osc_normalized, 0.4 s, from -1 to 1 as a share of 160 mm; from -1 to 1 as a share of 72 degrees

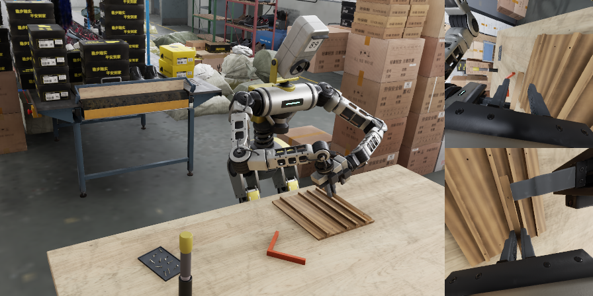R 457 -51 122, 0 42 -91, 1 91 42, 10. L 383 -28 123, -2 -91 -42, 0 42 -91, 38. Base. Camera 1459 -1154 897, -79 47 -39, 50 87 5

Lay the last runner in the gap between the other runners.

[-0.149, -0.051, -0.058, -0.076, 0.003, 0.000, 0.99, -0.010, 0.367, 0.205, 0.008, 0.036, 0.027, -0.11, 0.000, 0.000, 0.000]
